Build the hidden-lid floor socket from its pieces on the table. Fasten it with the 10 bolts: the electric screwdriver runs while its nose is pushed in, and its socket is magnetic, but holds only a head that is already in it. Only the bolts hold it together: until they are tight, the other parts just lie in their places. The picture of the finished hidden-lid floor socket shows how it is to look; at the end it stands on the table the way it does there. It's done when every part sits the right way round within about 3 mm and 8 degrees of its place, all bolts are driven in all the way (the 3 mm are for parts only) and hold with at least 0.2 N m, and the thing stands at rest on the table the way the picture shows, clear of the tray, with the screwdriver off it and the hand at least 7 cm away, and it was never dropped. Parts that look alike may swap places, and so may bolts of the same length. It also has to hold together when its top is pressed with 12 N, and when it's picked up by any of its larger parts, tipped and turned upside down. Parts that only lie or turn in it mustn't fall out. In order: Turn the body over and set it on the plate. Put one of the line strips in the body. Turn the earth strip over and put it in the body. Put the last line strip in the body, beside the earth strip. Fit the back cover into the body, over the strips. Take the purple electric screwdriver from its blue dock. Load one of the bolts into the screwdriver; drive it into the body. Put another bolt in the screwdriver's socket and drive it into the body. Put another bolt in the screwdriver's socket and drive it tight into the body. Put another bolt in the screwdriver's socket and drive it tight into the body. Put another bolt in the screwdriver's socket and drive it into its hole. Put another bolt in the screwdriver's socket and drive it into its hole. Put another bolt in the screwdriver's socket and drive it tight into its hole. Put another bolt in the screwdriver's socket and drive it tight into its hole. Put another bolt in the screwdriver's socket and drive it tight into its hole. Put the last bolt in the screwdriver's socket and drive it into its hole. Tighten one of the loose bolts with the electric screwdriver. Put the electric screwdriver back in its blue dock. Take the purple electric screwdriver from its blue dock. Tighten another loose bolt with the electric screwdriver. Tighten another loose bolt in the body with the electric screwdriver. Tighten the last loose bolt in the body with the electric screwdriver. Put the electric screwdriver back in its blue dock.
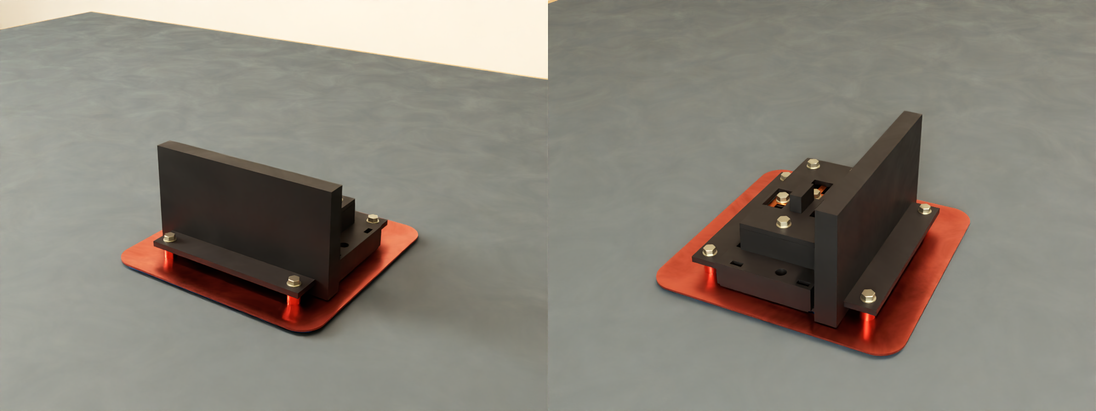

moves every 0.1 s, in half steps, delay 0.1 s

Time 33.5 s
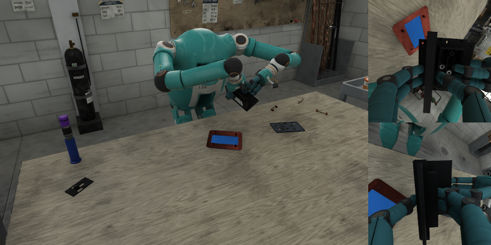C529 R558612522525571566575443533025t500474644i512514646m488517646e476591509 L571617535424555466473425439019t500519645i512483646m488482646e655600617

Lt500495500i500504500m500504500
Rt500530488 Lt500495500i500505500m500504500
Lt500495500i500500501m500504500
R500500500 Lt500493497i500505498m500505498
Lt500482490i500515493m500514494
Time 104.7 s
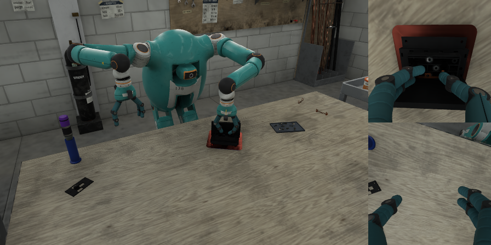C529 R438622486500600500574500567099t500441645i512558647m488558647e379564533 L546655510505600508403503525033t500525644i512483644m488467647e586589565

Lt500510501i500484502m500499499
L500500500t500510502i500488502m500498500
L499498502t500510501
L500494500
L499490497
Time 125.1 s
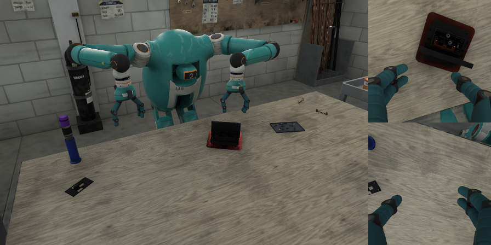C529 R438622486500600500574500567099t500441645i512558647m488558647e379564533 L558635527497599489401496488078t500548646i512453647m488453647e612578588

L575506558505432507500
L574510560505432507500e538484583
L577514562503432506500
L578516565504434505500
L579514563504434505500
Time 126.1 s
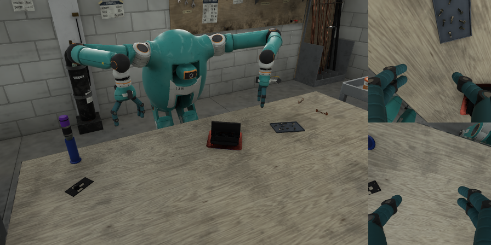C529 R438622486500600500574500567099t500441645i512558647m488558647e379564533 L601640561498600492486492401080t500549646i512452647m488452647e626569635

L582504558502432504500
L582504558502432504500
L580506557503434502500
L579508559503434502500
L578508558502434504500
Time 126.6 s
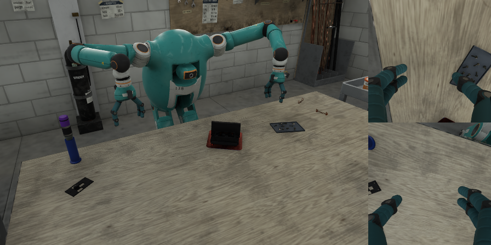C529 R438622486500600500574500567099t500441645i512558647m488558647e379564533 L623642577498600494548495413080t500549646i512452647m488452647e623560652

L580508557502432504500
L580508557503432502500
L581508560503432502500
L579506559503434502500
L577508555503434502500
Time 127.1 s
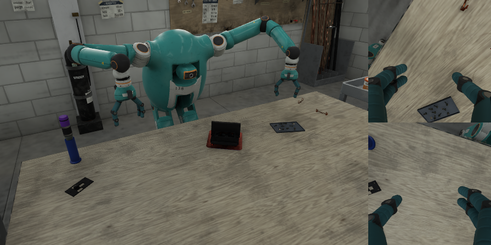C529 R438622486500600500574500567099t500441645i512558647m488558647e379564533 L645644593498600495592500460080t500549646i512452647m488452647e619555659

L576510557503432502500
L577512559503434502500
L576512557503434499500
L573514553503434499500
L562518544503442499500
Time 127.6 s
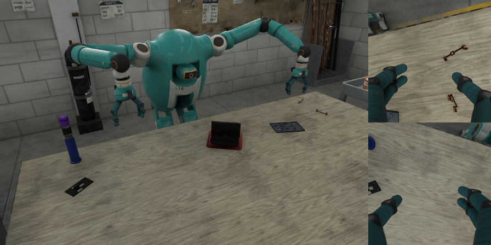C529 R438622486500600500574500567099t500441645i512558647m488558647e379564533 L667647609498600497597502523080t500549646i512452647m488452647e620556659

L549522535503454499500
L533524523502470501500
L519522515500482500500
L508514507501492498500
L503508502
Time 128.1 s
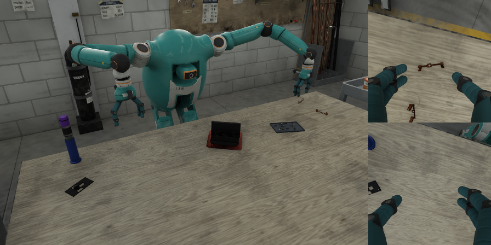C529 R438622486500600500574500567099t500441645i512558647m488558647e379564533 L679652618498600498582503558080t500549646i512452647m488452647e622562656

hold
hold
hold
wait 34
L500502500t500499500i500501500m500501500
L500508500t500495500i500504500m500504500
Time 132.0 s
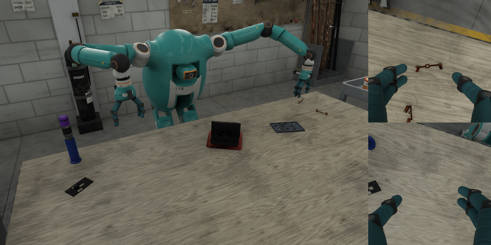C529 R438622486500600500574500567099t500441645i512558647m488558647e379564533 L679653618499600498581502558080t500549646i512452647m488452647e623563656

L497518501500498500500t500491500i500506500m500506500
L495530502500496500500t500490500i500507500m500507500
L495536502t500502500i500499500m500499500
L497534501500498500500
L497526501
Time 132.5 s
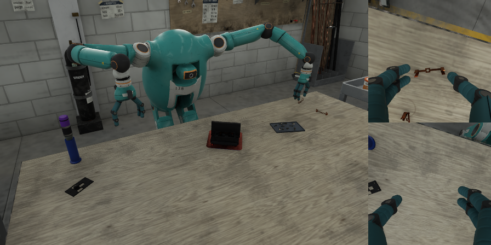C529 R438622486500600500574500567099t500441645i512558647m488558647e379564533 L678659618499600499580502560066t500541646i512458647m488458647e623565655

L498518499
L500512500
L503508499
hold
hold
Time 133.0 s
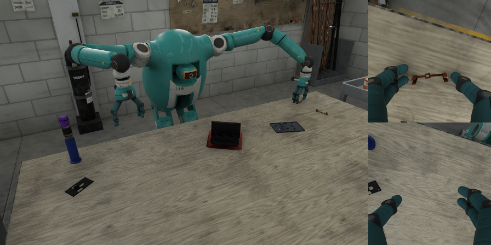C529 R438622486500600500574500567099t500441645i512558647m488558647e379564533 L678664618499600499580502560075t500547646i512455647m488454647e624568654

Lt500499500i500502500m500502500
Lt500490500i500510500m500510500
Lt500488500i500512500m500512500
Lt500488500i500512500m500512500
Lt500499500i500501500m500501500
Lt500497500i500501500m500503500
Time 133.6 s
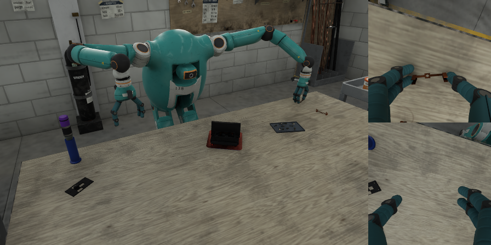C529 R438622486500600500574500567099t500441645i512558647m488558647e379564533 L678664618499600499580502560056t500538646i512466647m488463647e624568654

Lt500493499i500502499m500506499
Lt500492498i500505499m500507499
Lt500490498i500506499m500509499
Li500505500m500510499
Lt500492499i500504500m500511499
Li500504500m500512499
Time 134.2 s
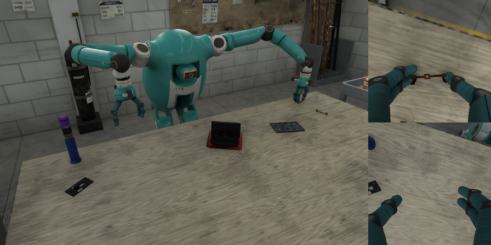C529 R438622486500600500574500567099t500441645i512558647m488558647e379564533 L678664618499600498580502560050t500534645i512471646m488463647e624568654

hold
Lm500512498
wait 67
Lm500512498
hold
hold
hold
hold
hold
hold
hold
hold
hold
hold
hold
hold
hold
hold
hold
hold
hold
hold
hold
hold
L500494500
L497486501499498502500
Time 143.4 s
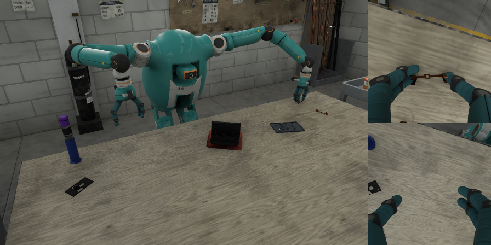C529 R438622486500600500574500567099t500441645i512558647m488558647e379564533 L678664618499600499580502560049t500535645i512474646m488463647e624568654

L488476493496490507500
L476470482490482513500
L460472468484472523500
L447482456481462533500
L437492448482456540500
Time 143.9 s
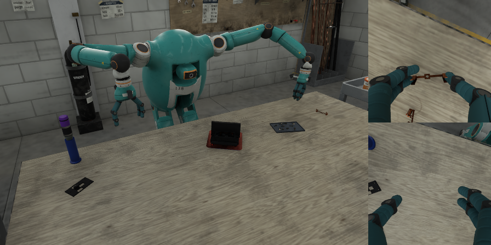C529 R438622486500600500574500567099t500441645i512558647m488558647e379564533 L671657613487598488567518572049t500535645i512474646m488463647e623565655

L428500448483456543500
L423504445483456546500
L425502442486456549500
L427500438489460551500
L429500439493462553500
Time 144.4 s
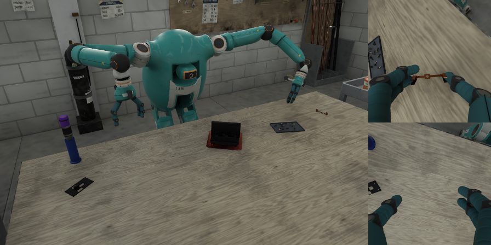C529 R438622486500600500574500567099t500441645i512558647m488558647e379564533 L648657595455580460512550586049t500535645i512474646m488464647e624569654

L430502442494464556500
L426504444495468557500
L425504446499472559500
L426504444500474562500
L429506444501476563500e505550475
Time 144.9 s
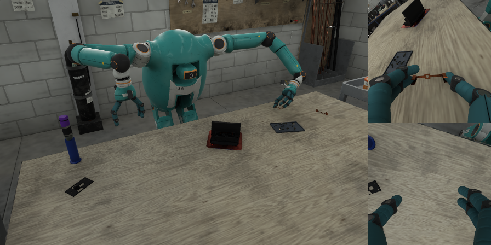C529 R438622486500600500574500567099t500441645i512558647m488558647e379564533 L628657578434546441459543580049t500535645i512474646m488464647e626579650

L430508444504480562500
L439514449503486555500
L452522464503492543500
L470524476500494528500
L485524489500496516500
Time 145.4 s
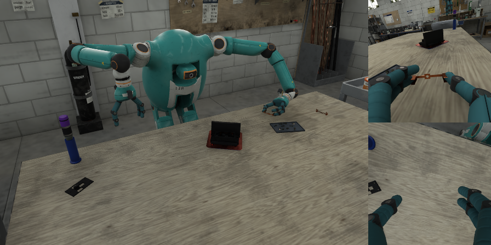C529 R438622486500600500574500567099t500441645i512558647m488558647e379564533 L613660566427516434436517575049t500535645i512474646m488464647e626594644

L495518497
hold
hold
hold
hold
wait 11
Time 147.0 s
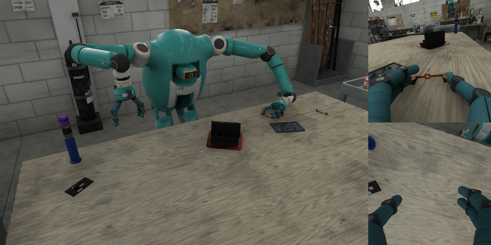C529 R438622486500600500574500567099t500441645i512558647m488558647e379564533 L613662566427514433435515574049t500535645i512474646m488464647e625597643

L500502500
L501504498
L500506500
L498508499
L498510499498500499500
L500508500
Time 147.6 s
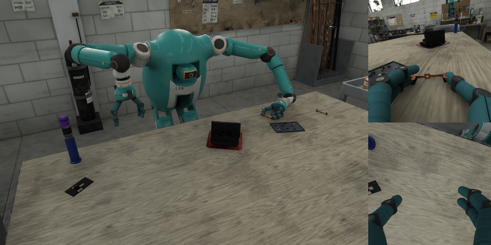C529 R438622486500600500574500567099t500441645i512558647m488558647e379564533 L612664566427513433435515574049t500535645i512474646m488464647e625599642

L502508501
L502506501
L500506500
L500500500
hold
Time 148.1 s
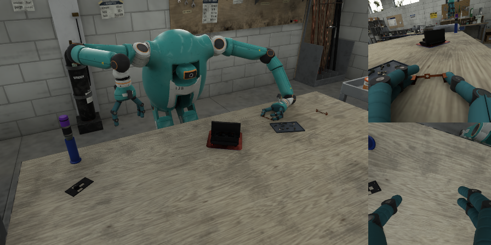C529 R438622486500600500574500567099t500441645i512558647m488558647e379564533 L613665566427513433435515574049t500535645i512474646m488464647e625600642

hold
hold
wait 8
Lt500496500m500507499
Lt500499500m500501500
Lt500501500i500499500m500499500
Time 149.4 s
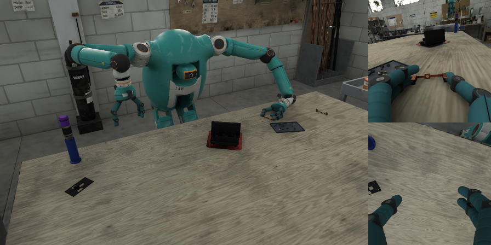C529 R438622486500600500574500567099t500441645i512558647m488558647e379564533 L613665566427513433435515574049t500535645i512474646m488464647e625600642

Lt500502500i500497500m500497500
Lt500504500i500495500m500497500
Lt500507500i500490500m500494500
Lt500515500i500482501m500487500
Lt500516500
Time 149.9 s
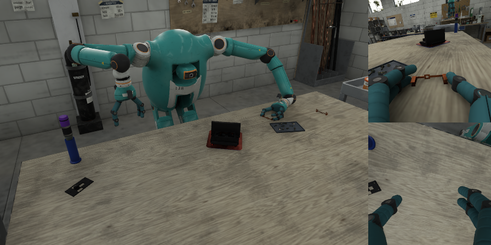C529 R438622486500600500574500567099t500441645i512558647m488558647e379564533 L613665566427513433435515574058t500539645i512468646m488459647e625600642

Lt500516499i500488500m500494499
Lt500513499i500495500m500501500
L499502502m500503500
L499498502
L499488502
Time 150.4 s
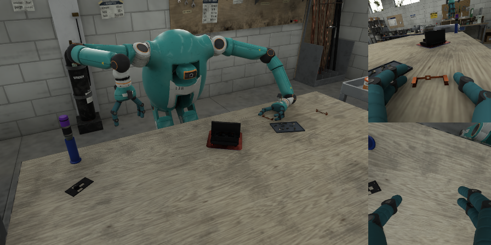C529 R438622486500600500574500567099t500441645i512558647m488558647e379564533 L613664565427513433435515574083t500552645i512453647m488452647e625599642

L497472501
L498460499499500497500t500492501i500503500m500504500
L501458498495502493500t500490501
L501464498487506486500t500490501i500505500m500505500
L498472499480510475500i500505500m500505500
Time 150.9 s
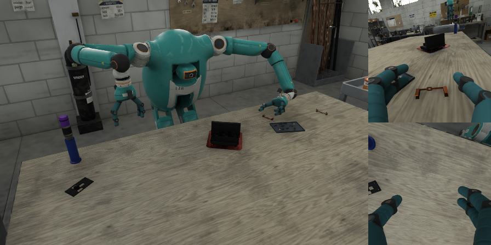C529 R438622486500600500574500567099t500441645i512558647m488558647e379564533 L612656565427515433436520574077t500549646i512455647m488455647e626592645

L497480501473512462500t500491500i500505500m500505500
L500486500465516453500t500491500i500505500m500505500
L500492500461518448500t500491500i500505500m500505500
L501492498460518445500t500496500i500505500m500505500
L500492500460518445500t500495500i500505500m500505500
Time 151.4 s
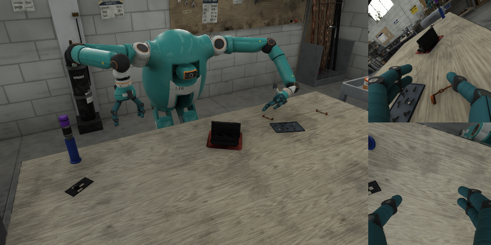C529 R438622486500600500574500567099t500441645i512558647m488558647e379564533 L612652565426526437464563568059t500538646i512462647m488462647e626586647

L498492499462520446500t500498500i500502500m500502500
L498490499462522446500t500491498i500506499m500506499
L499490497461526448500t500483496i500512498m500512498
L501490498462528449500t500499500i500501500m500502500
L500490500464530450500t500505501
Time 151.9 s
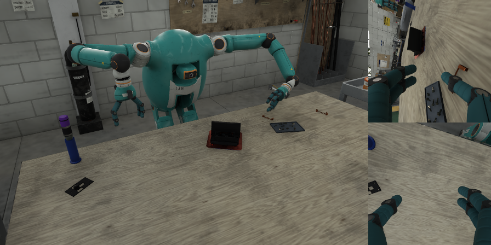C529 R438622486500600500574500567099t500441645i512558647m488558647e379564533 L612649565431542441523590537036t500525643i512472646m488472646e626578651

L499490502464532450500m500495501
L498492499464534450500
L498494499464534450500
L497494501464534450500
L500492500466536451500
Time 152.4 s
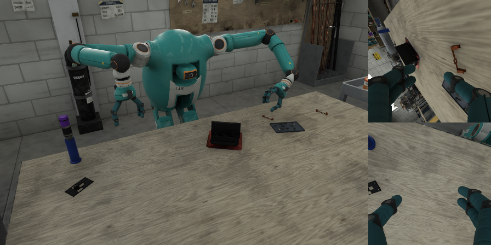C529 R438622486500600500574500567099t500441645i512558647m488558647e379564533 L612648565436554445565576497050t500534645i512467647m488468647e625573652

L500492500469540453500
L500492500468542454500
L501492498470544455500
L499492497472546456500
L498492496472546456500
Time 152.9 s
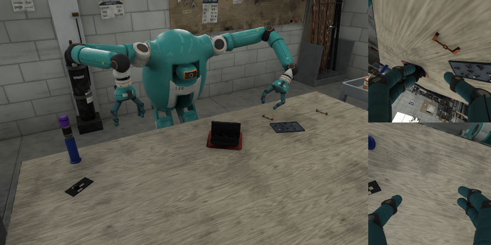C529 R438622486500600500574500567099t500441645i512558647m488558647e379564533 L612646565442566452580533450050t500534645i512467647m488467647e624569654

L498492496472546456500
L498494496472546456500
L497496498474548457500
L495498497477550459500
L496498495478552462500
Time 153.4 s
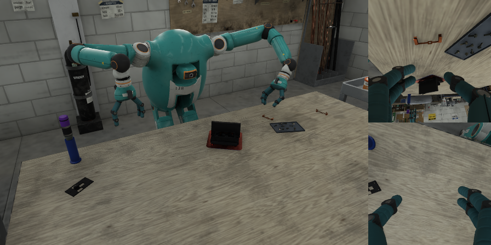C529 R438622486500600500574500567099t500441645i512558647m488558647e379564533 L611644564452577458547483414050t500534645i512467647m488467647e624565654

L498502496479556463500
L497504498481556464500
L497506498481556464500
L498506499483558465500e501500489
L498504499484558468500
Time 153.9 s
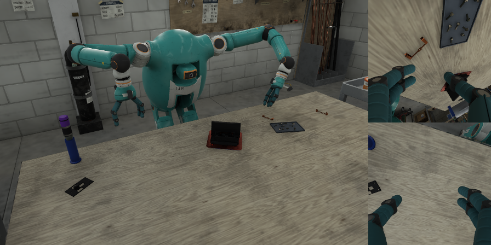C529 R438622486500600500574500567099t500441645i512558647m488558647e379564533 L610646564461586467487459410050t500534645i512467647m488467647e624567651

L498504499485560469500
L498504499487562470500
L498508499488562473500
L499506497490562474500
L499506497491564474500
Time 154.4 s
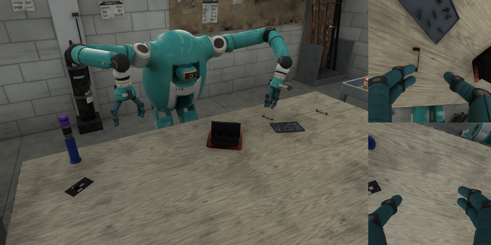C529 R438622486500600500574500567099t500441645i512558647m488558647e379564533 L610647564469592477429462441050t500534645i512467647m488467647e625570648

L498506496491564474500
L498506496491564474500
L498506499493566475500
L498506499494566478500
L499504497497566480500
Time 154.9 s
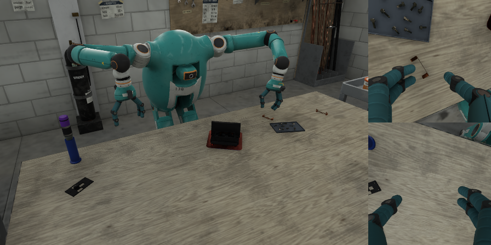C529 R438622486500600500574500567099t500441645i512558647m488558647e379564533 L610649563480597486402480499050t500534645i512467647m488467647e626574644

L499502497499566481500
L499504497502568485500e502510476
L498506499503568486500
L498504499503568486500
L497508501503566486500
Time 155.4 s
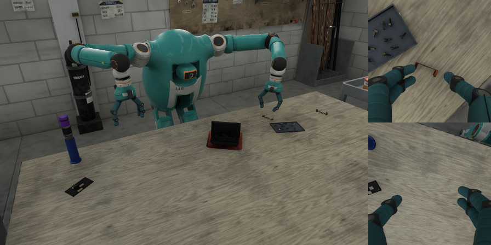C529 R438622486500600500574500567099t500441645i512558647m488558647e379564533 L610650563489599496416493554050t500534645i512467647m488467647e627577639

L498504499502560485500
L498506499502550488500
L498506499502534492500
L498506499502518497500
L497506501501508498500
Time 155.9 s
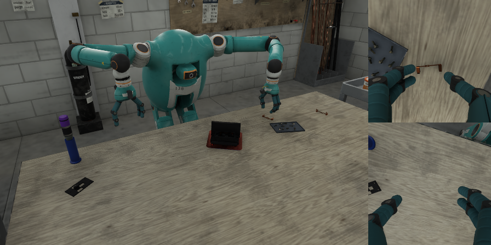C529 R438622486500600500574500567099t500441645i512558647m488558647e379564533 L610652563499600501448499585050t500534645i512467647m488467647e627580634

hold
hold
hold
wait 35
L500504500
L503510499
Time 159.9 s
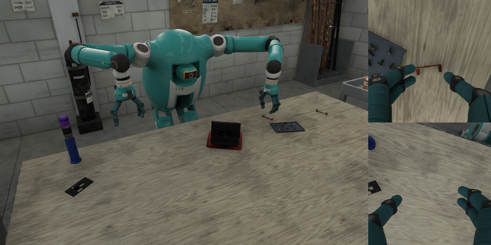C529 R438622486500600500574500567099t500441645i512558647m488558647e379564533 L610653563499600501449499586050t500534645i512467647m488467647e627581634

L503520499
L503530499
L503532499
L503528499
L503522499
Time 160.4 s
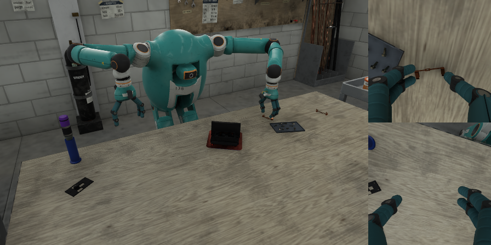C529 R438622486500600500574500567099t500441645i512558647m488558647e379564533 L610659563499600501449498586050t500534645i512467647m488467647e627584633

L503516499
L502512501
L502510501
hold
hold
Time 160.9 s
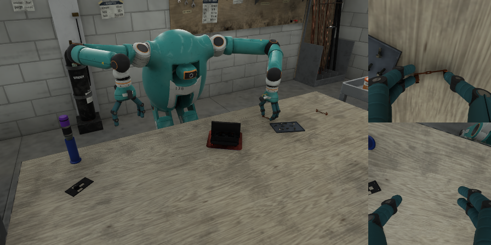C529 R438622486500600500574500567099t500441645i512558647m488558647e379564533 L611663563499600501449499586050t500534645i512467647m488467647e627586633

Lt500497500i500503500
Lt500495500i500505500
hold
Lt500495500i500505500
Lt500495500
Lt500499500i500501500m500502500
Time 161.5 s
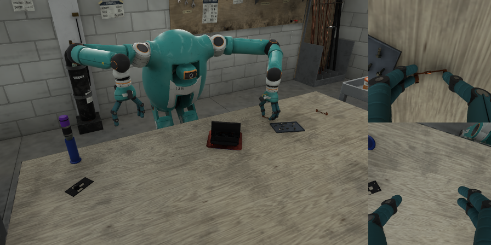C529 R438622486500600500574500567099t500441645i512558647m488558647e379564533 L611663563499600501450498586045t500531645i512472647m488466647e627586633

Lt500496499i500502499m500504499
Lt500495499i500503499m500505499
Lt500494499m500505499
Lt500493499i500503500m500505500
Lt500492499i500503500m500506500
Lt500491498i500503499m500507499
L498502499i500503499m500508499
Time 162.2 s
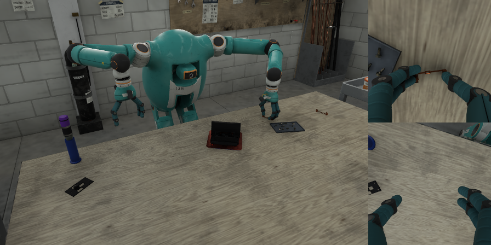C529 R438622486500600500574500567099t500441645i512558647m488558647e379564533 L611663563499600501449498586039t500530645i512478646m488468646e627586633

L499502497m500507499
hold
L501500498
hold
L501498498
L500498500
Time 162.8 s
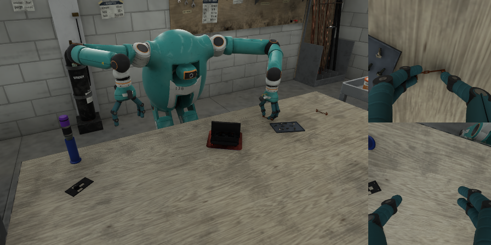C529 R438622486500600500574500567099t500441645i512558647m488558647e379564533 L611662563499600501449499586036t500528645i512479645m488470646e627586633

L500496500
hold
L500498500
hold
hold
hold
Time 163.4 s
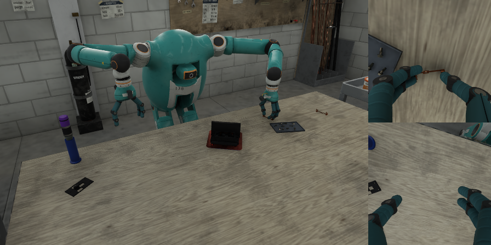C529 R438622486500600500574500567099t500441645i512558647m488558647e379564533 L611662563499600501449499586036t500527645i512479645m488469646e627585633

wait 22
L500498500500498500500
L500492500
L500484500499494502500
L501478498498484503500
L501474498498470508500
L502478501499452511500
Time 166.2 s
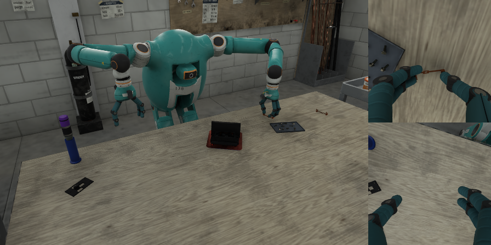C529 R438622486500600500574500567099t500441645i512558647m488558647e379564533 L611659563498600500444498583036t500527645i512479645m488469646e627584634

L501486503498440512500
L502492501497434514500
L502496501497430517500
L500496500497430517500e499480522
L502496501497432517500
